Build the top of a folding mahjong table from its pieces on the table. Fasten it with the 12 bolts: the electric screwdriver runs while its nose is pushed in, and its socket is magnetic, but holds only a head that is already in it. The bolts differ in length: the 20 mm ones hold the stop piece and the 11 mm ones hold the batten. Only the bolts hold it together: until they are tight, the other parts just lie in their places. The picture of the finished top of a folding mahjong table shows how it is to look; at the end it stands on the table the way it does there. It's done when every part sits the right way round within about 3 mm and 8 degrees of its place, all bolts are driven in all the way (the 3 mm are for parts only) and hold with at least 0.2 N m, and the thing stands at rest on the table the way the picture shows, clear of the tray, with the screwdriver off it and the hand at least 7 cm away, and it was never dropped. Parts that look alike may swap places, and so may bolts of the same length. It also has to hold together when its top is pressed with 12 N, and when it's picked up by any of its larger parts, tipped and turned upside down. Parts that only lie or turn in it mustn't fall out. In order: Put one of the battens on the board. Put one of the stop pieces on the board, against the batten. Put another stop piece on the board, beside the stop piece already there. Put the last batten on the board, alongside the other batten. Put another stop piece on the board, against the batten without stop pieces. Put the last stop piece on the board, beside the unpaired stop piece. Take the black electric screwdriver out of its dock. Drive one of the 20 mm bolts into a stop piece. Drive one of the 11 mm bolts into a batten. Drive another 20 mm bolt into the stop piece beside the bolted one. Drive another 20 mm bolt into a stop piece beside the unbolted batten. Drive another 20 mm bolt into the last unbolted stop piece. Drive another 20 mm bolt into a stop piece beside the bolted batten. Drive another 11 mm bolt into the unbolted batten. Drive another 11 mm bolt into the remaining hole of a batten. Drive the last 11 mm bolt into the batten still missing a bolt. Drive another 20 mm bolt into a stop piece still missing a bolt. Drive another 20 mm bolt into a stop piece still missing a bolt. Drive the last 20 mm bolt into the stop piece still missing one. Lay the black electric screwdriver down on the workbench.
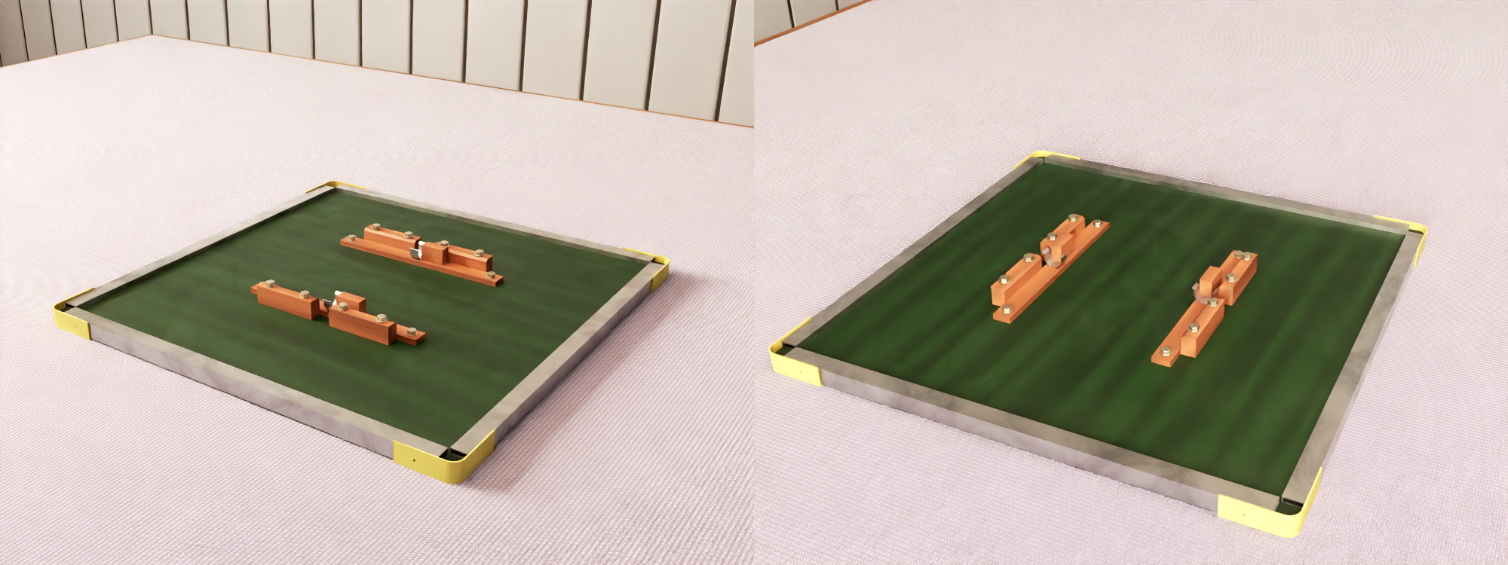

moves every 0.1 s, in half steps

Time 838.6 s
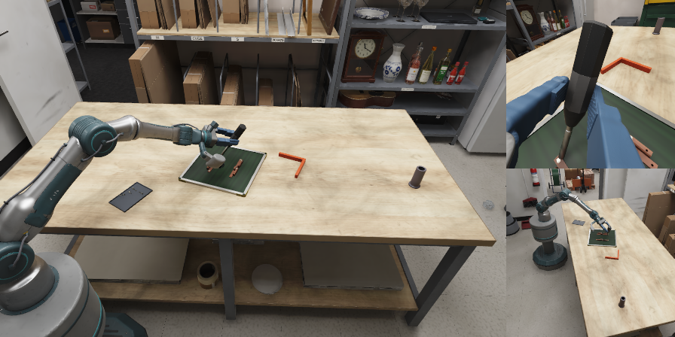C539 R483702543583539540528533410033e377633448

R523478489505500512500
R522476489504500509500
R513482493
hold
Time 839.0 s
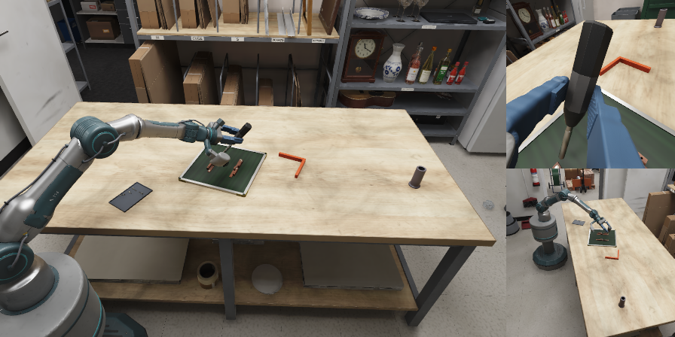C539 R487698541580543541526537411033e380633446

R496494498
hold
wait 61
R497492496
R494482495
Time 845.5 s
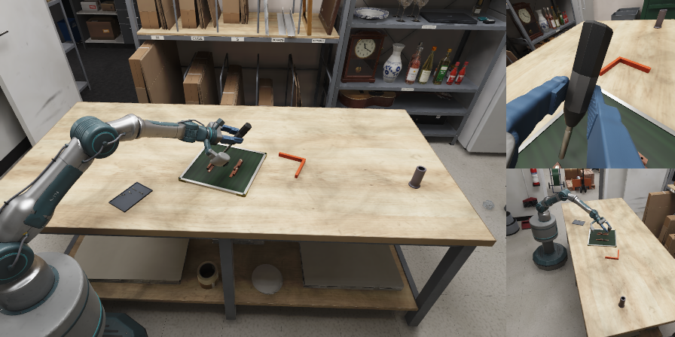C539 R487698541580543541526537411033e379632446

R488470489500506500500
R475468474498522504500
R464474461496538507500
R451484450495550509500
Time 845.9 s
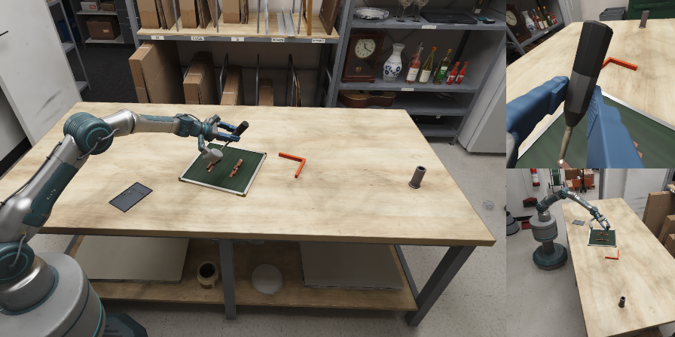C539 R483693537584546529512536408033e375629447

R443490444495556509500
R435494442497560510500
R433496443496562512500
R427500445498562513500
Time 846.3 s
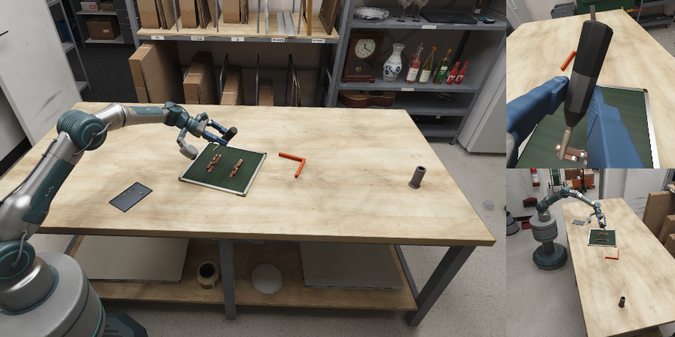C539 R471692525585552492470534411033e369630452

R421502444499560511500
R410500443502560510500
R403498444502560510500
R398498445503562511500
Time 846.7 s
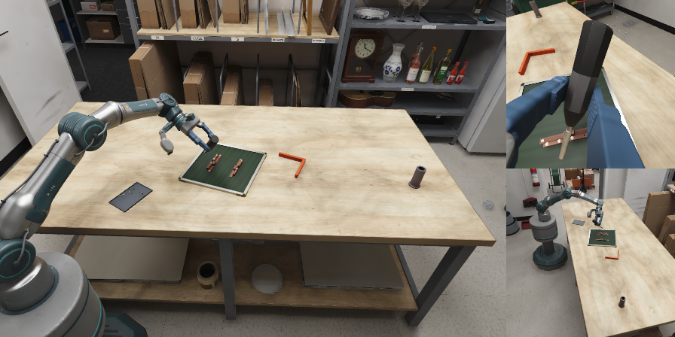C539 R456693516572558462437531429033e365635458

R395500446503562511500
R391502449506560510500
R391502453506558510500
R391502458507558508500
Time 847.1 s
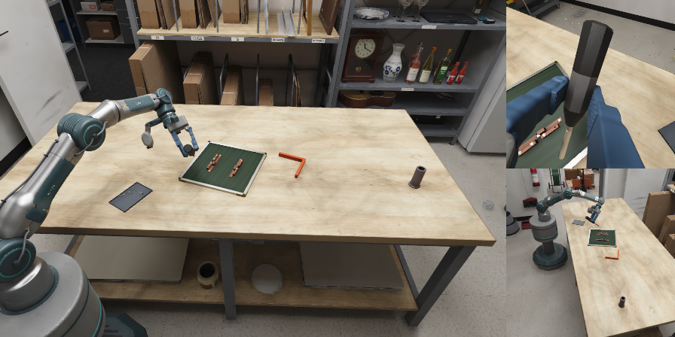C539 R431694504542565437410528468033e363636459

R391502462507558508500
R388504465508556506500
R386506469509556505500
R384508477509558505500
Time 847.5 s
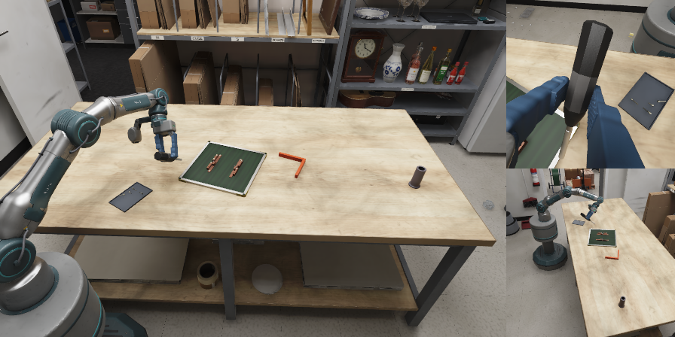C539 R408696497513571431403525508033e361631457

R386508482510558503500
R385510488510558503500
R383508492511560501500
R387508496512562499500
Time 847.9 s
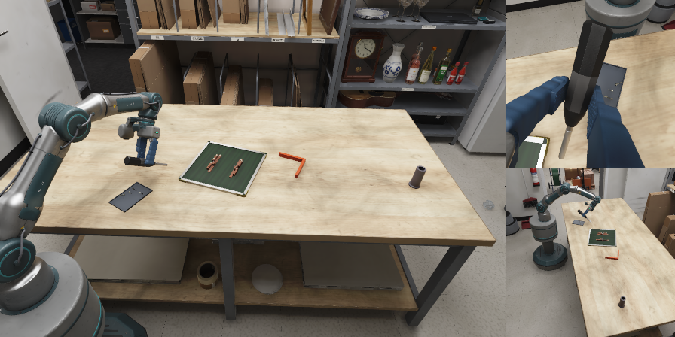C539 R385699495484576437415522548033e357623452

R394508502512562499500
R400510507513560497500
R407512511511560497500
R416514515510562494500
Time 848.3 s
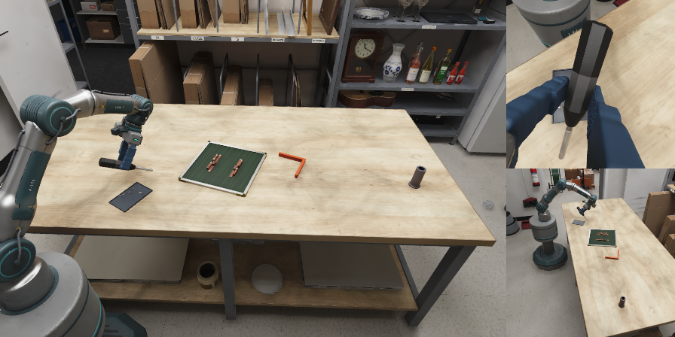C539 R364702496463581455444518581033e353613444

R426514523508562493500
R433512526508560493500
R441512528509560491500
R452514532507560490500
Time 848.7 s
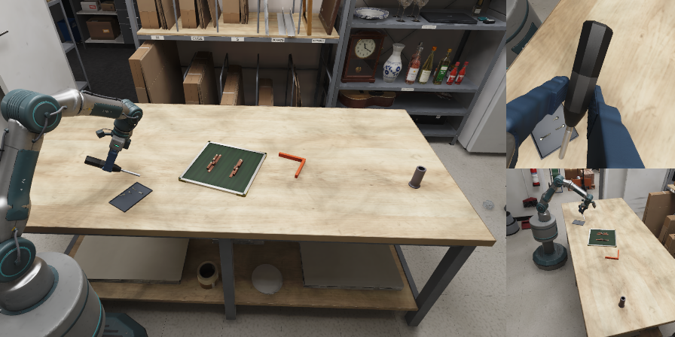C539 R350706502453586479484515598033e348605437

R465516534505560489500
R474518534503560490500
R479516532503558490500
R486518527501552489500
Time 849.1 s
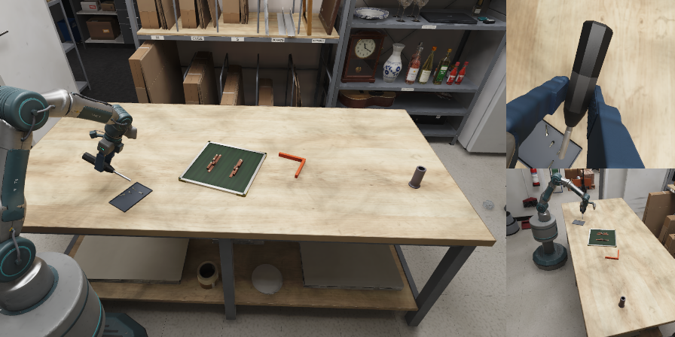C539 R343710509456590502527512595033e344601432

R492518520500544491500
R495520511501532494500
R495520502500522496500
R498518495
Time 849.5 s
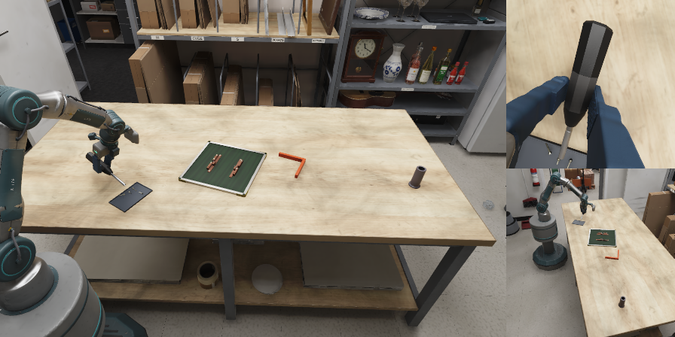C539 R342715512462592512551510586033e342600431

R501514494500504500500
R502506496
hold
hold
hold
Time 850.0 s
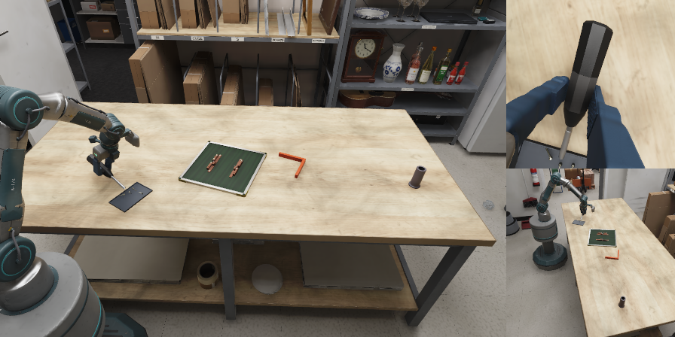C539 R342718512463592513552510585033e342600431

R499496497
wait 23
R502496496
R507500495
R511502492
R511502492
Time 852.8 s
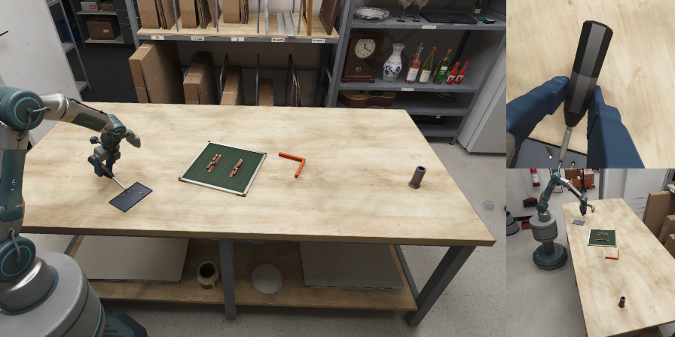C539 R344718511463592513552510585033e343600431

R509502491
R509502491
R508502493
R510502494
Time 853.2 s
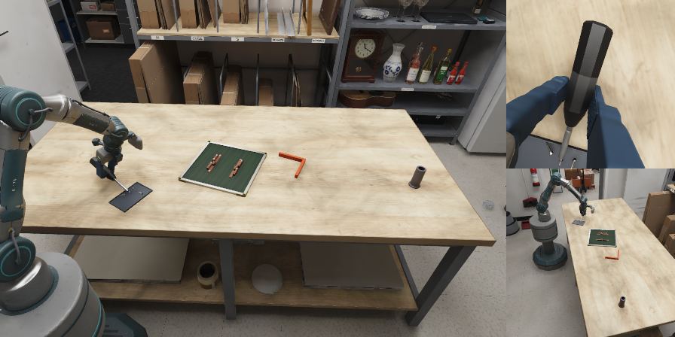C539 R346720510463592513552510585033e344601431

R507500495
hold
hold
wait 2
R499496497
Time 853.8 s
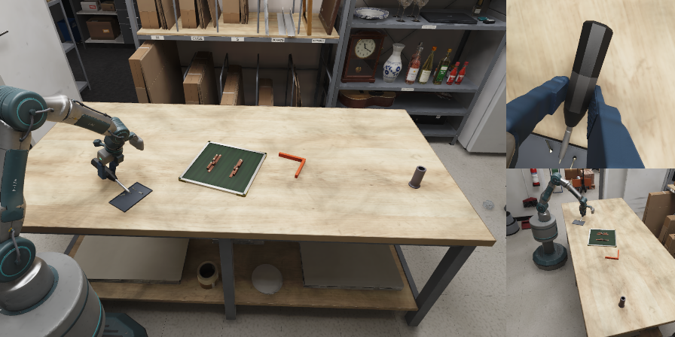C539 R347720509463592513552510585033e345601431

R503498495
R509500491
R512498490
R512498490
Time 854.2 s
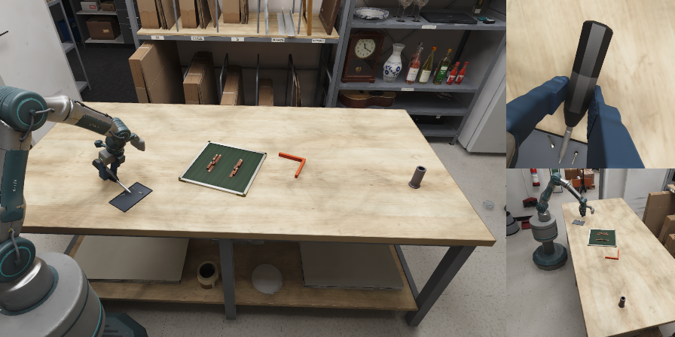C539 R349720508463592512552510585033e345601431

R510496489
R510496489
R511496492
R511498492
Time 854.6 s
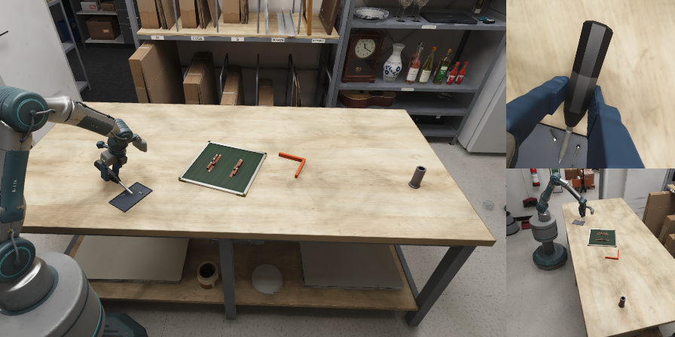C539 R351720506463592512552510585033e346600430

R510498489
R511498488
R510498489
R512498490
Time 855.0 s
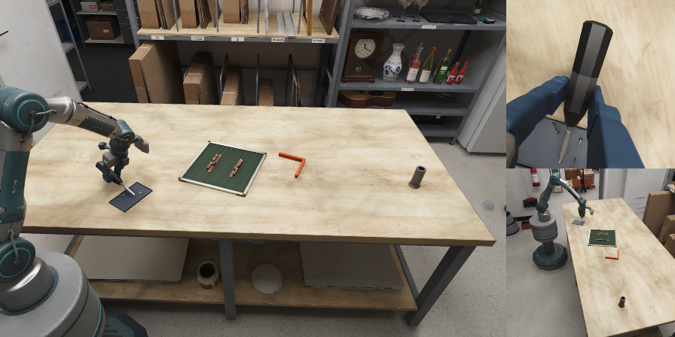C539 R354721504463592512553510585033e347600429

R512498490
R512498490
R509498491
R509496491
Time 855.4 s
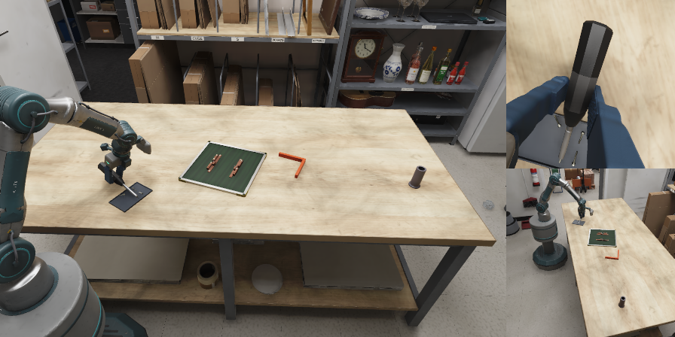C539 R357721502464592512552510585033e348600429

R509496491
R511498492
R509498491
R505496494
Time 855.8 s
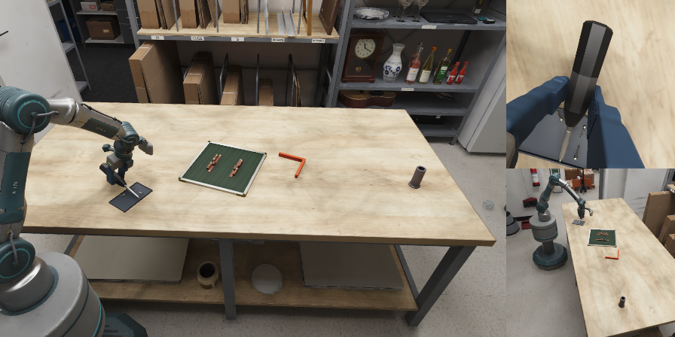C539 R359721501463592512553510585033e349600428

R504494497511506497500
R504494500522510489500
R505492498529512483500
R505492498529514483500
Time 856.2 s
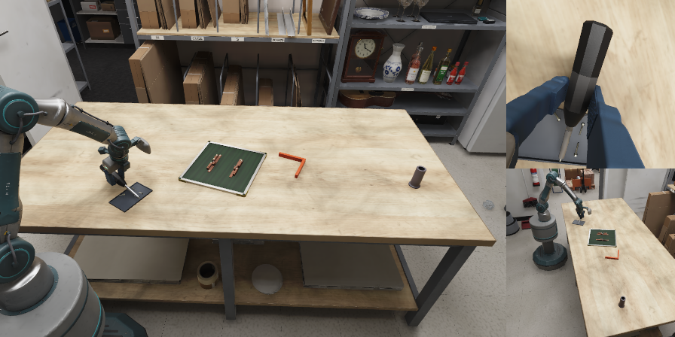C539 R360720501473592528558492581033e346596422

R504494497519510489500
hold
hold
R501498498
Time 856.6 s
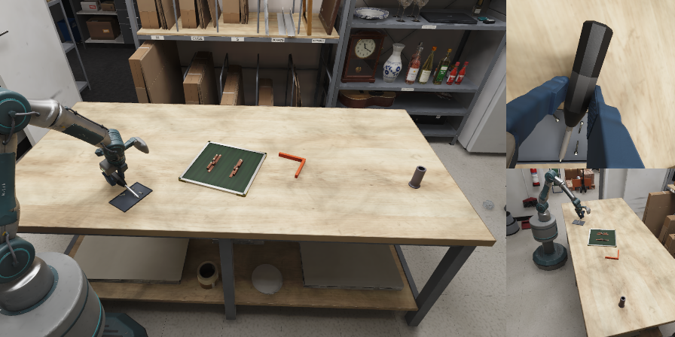C539 R360719501478592534560486578033e344594418

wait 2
R499494497
R499490497
R502488496
hold
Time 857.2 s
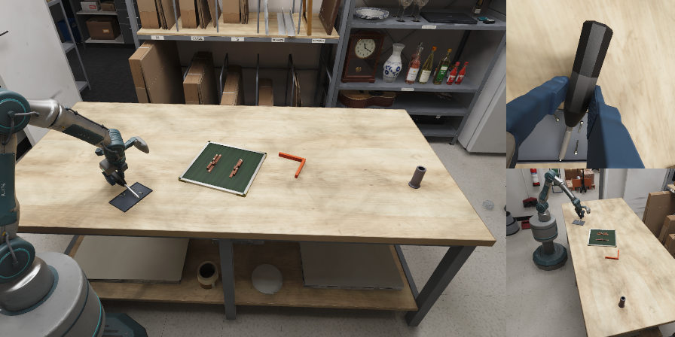C539 R360718501477591535561486578033e344594418

R498490499
R495490502
R492484507
R488480514
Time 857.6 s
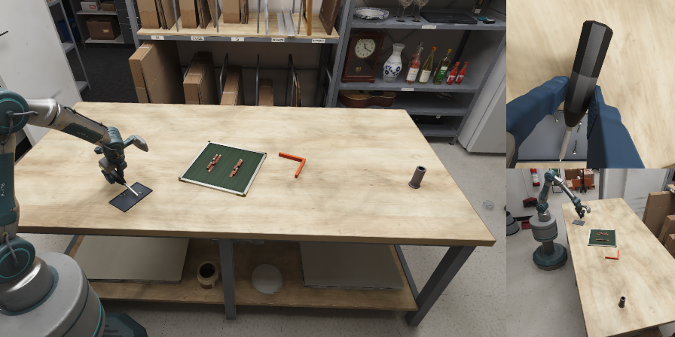C539 R359717502477591534560486578033e343593417

R485478521
R483480525
R487486516
R495490506
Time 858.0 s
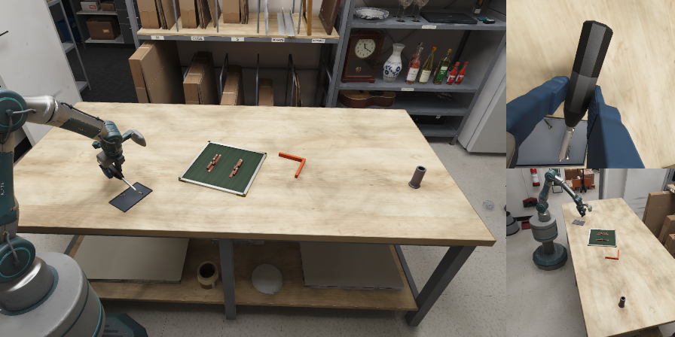C539 R357714507477591534560486578033e342593418

hold
hold
hold
R499496497
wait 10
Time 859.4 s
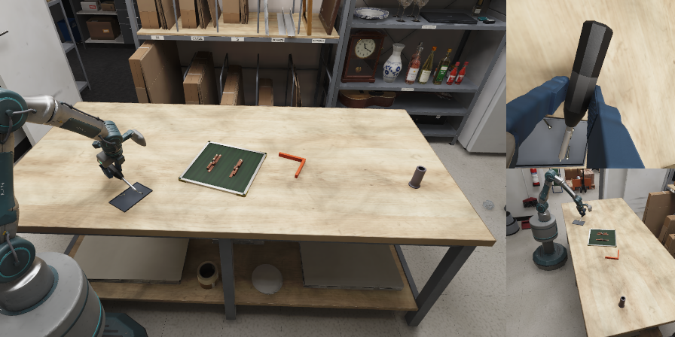C539 R357714507477591534560486578033e342593418

hold
hold
hold
hold
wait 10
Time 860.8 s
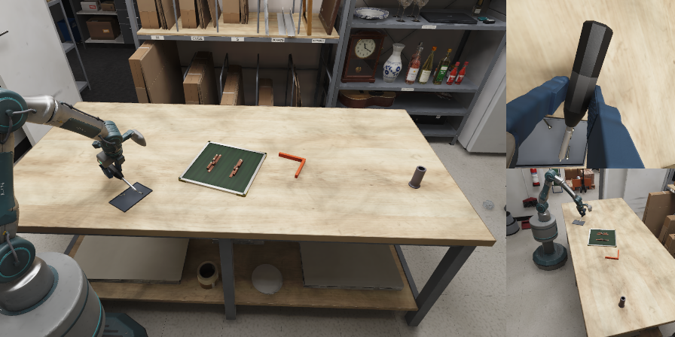C539 R357714507477591534560486578033e342593418

hold
hold
hold
hold
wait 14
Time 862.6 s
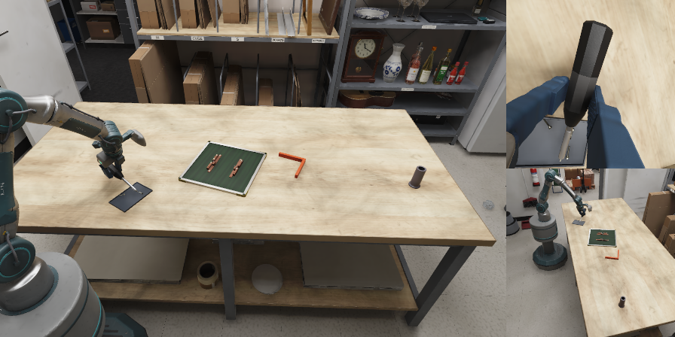C539 R357714507477591534560486578033e342593418

hold
hold
hold
hold
R501490498
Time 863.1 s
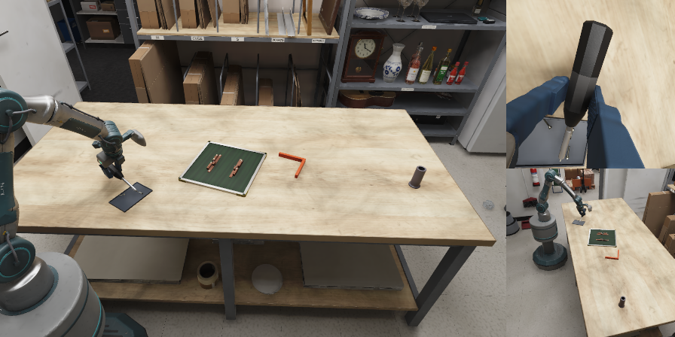C539 R357714507477591534560486578033e342593418

R504478500
R517464502503504504500
R540458509508510511500
R562458516513516518500
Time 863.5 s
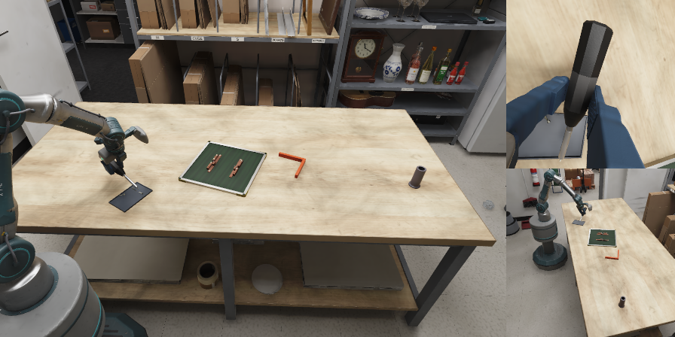C539 R361708508475590537563486576033e343593416

R577460521517520524500
R588460525519520523500
R599462526520520522500
R603464523520522519500
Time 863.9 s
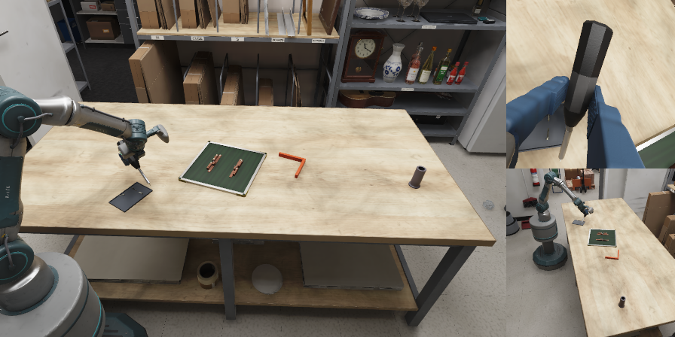C539 R379701513467579552576489564033e353596417

R604466520520520519500
R604468517520520517500
R604472517521520515500
R603474514520518513500
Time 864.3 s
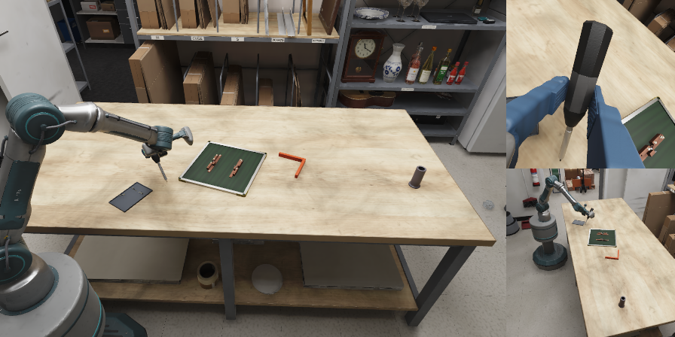C539 R402695518466566567586492551033e366601418

R603476510520518513500
R604476508520518513500
R604476508520520513500
R605478509521520511500
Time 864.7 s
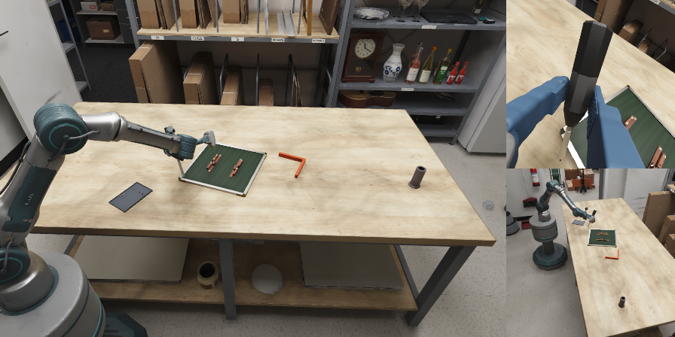C539 R421692520469554578591493541033e378609419

R604480508522520509500
R606478505524520510500
R608476499526522511500
R609478493527522509500
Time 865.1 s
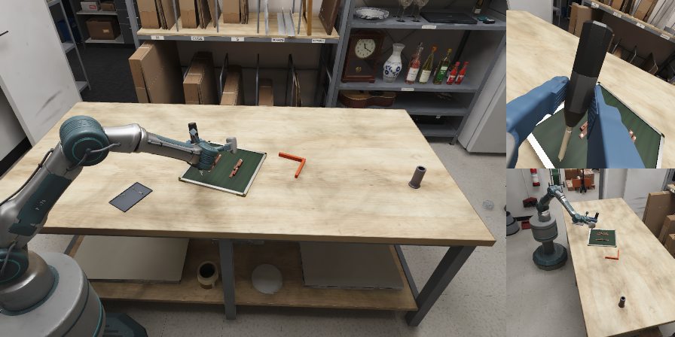C539 R447687522479536591597496524033e389618419

R605482493528524507500
R596486493530526507500
R582488488530526507500
R569490484529524506500
